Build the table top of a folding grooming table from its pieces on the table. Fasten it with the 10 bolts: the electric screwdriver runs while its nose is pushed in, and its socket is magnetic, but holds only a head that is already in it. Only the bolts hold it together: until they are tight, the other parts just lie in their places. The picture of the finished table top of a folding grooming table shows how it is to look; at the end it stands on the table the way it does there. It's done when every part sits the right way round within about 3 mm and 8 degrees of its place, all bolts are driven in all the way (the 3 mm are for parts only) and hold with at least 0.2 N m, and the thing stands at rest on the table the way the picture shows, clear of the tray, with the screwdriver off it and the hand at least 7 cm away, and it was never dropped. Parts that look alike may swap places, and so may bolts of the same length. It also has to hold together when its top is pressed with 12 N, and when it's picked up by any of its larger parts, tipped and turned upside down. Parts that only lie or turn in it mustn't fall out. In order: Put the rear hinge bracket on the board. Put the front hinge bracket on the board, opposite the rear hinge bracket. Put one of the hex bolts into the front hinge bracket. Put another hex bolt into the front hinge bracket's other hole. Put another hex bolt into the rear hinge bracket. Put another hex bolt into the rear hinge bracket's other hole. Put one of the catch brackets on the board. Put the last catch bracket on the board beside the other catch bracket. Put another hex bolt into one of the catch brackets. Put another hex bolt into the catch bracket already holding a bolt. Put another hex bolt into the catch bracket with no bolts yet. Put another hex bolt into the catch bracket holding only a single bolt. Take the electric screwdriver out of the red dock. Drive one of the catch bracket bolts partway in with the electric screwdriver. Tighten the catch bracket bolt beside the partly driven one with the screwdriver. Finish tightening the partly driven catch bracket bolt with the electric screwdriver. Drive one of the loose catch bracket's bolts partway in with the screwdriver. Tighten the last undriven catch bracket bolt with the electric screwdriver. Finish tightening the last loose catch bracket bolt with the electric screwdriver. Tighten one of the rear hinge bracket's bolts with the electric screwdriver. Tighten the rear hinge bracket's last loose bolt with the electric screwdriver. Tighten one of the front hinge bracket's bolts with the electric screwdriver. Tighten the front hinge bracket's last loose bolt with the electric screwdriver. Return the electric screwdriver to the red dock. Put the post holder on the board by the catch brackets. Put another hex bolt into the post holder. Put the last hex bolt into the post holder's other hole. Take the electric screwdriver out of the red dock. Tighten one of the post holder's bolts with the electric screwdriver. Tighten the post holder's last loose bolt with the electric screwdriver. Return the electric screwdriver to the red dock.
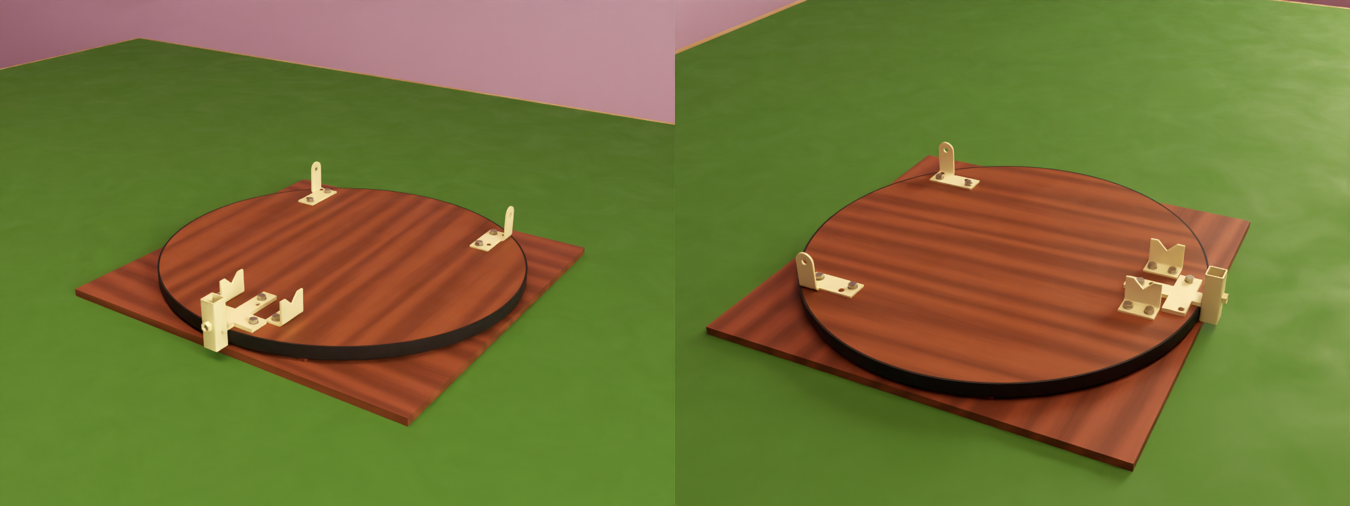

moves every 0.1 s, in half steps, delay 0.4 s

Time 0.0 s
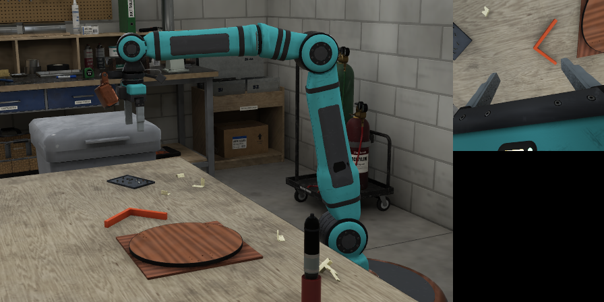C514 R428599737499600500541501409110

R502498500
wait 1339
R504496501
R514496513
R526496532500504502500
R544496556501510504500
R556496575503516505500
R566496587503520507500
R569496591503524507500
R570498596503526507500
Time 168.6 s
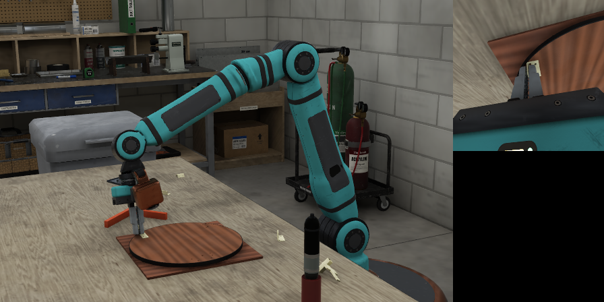C514 R437658670511596475592500539005

R500426512
R503406515502502500500
R518394512502504500500
R540396506504506501500
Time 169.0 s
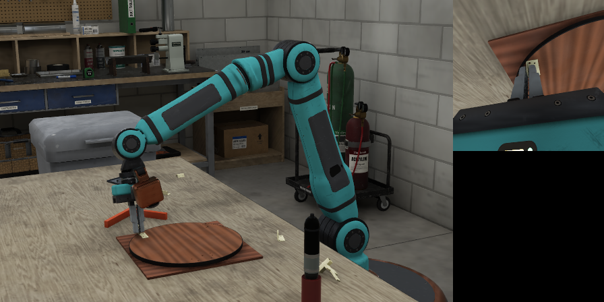C514 R437656671510596475592500539005

R571418500506508501500
R596446497506508501500
R613472496506508501500
R619484497506510501500
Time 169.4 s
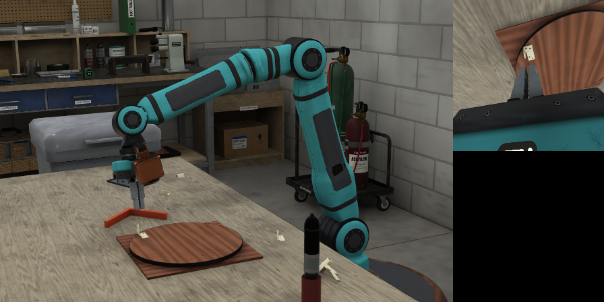C514 R439639673510596475593500538005

R623490498506510501500
R623494498506510501500
R623496498506510501500
R622498500506510499500
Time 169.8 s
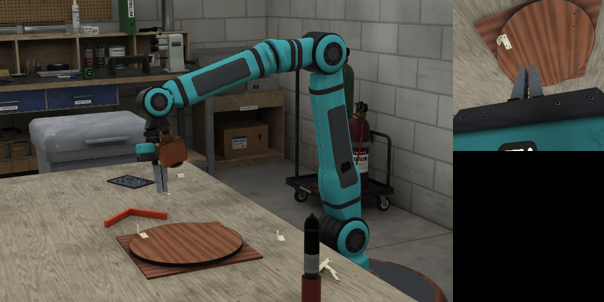C514 R457630672507597478594500533005

R622500500506510499500
R624502501506510501500
R623506498506510501500
R621512496506510501500
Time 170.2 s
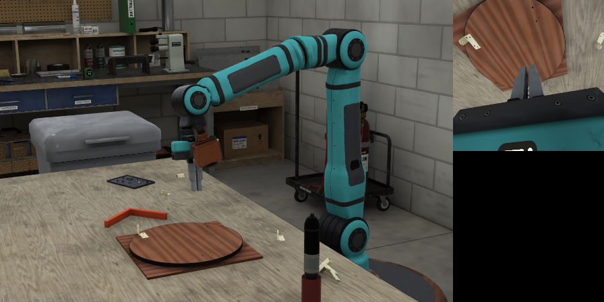C514 R477629671505598481596500527005

R615526497506510501500
R608542499504510501500
R593562502504510501500
R577574501504508501500
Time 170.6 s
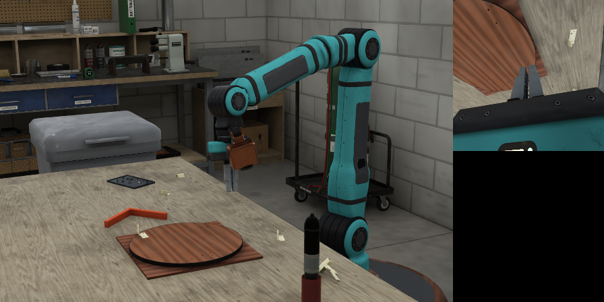C514 R502630671503599486598500520005

R559576500504506501500
R545568499502506500500
R531556500
R520546500
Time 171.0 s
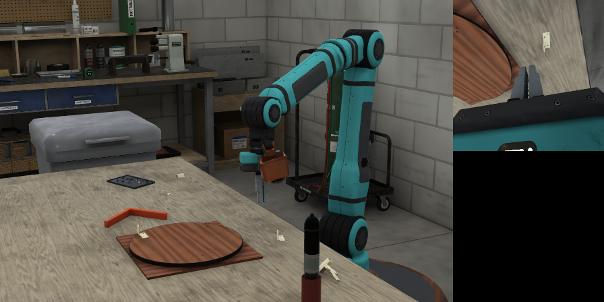C514 R520638670501599489599501514005

R510528500
hold
hold
hold
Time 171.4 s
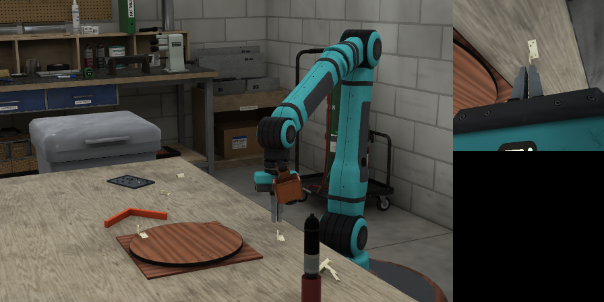C514 R529652670500600491599501510005

hold
R502498502
hold
hold
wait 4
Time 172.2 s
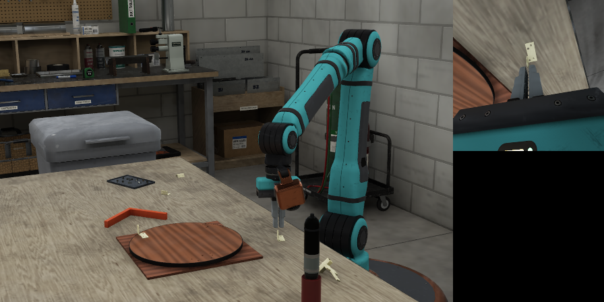C514 R530655670500600490599501510005

hold
R502502502
R501518504
R501530506502500498500
R499534506
R500526502500500500500
hold
R502504502
hold
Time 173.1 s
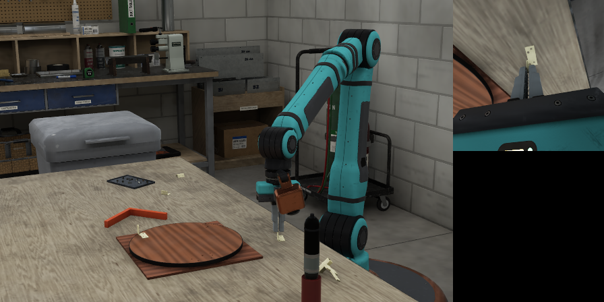C514 R530659670501600491599500510005

R502498502500500500495
hold
hold
hold
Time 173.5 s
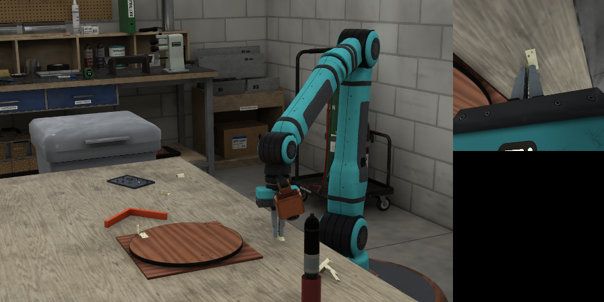C514 R530662670500600491599501510005

hold
hold
hold
hold
hold
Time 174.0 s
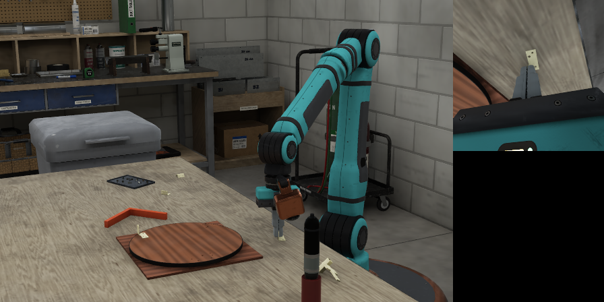C514 R530661670500600491599501510000

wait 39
R500492502500502500500
R498476502500508500500
R493462503502518498500
R489460506502530498500
R484466507502538498500
R482476511502542498500
R479482512502544498500
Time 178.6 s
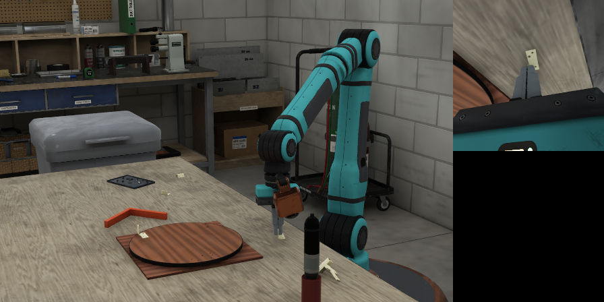C514 R530659671500600491600500507000

R477488514502544498500
R475490513502544498500
R473492513504544499500
R475494511504544499500
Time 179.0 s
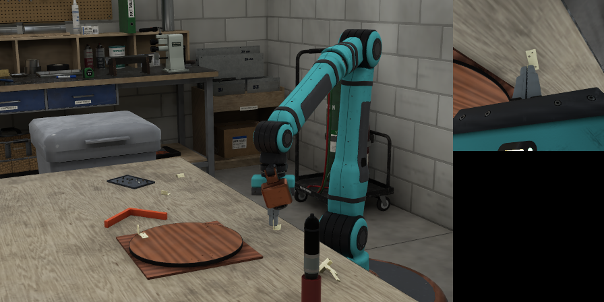C514 R527654672500600492598499483000

R475494511504544499500
R475494511502544498500
R475494513502544500500
R475496513502544500500
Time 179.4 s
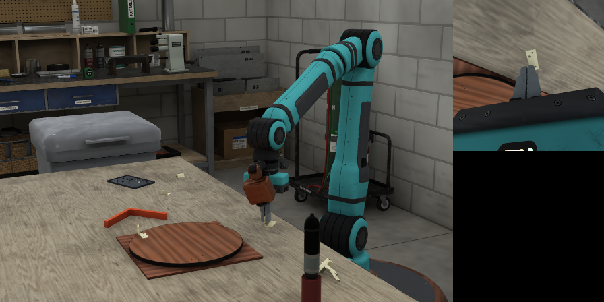C514 R522652674499600494589498455000

R477496512502542500500
R478496510502542500500
R477496512504544501500
R477498512504544501500
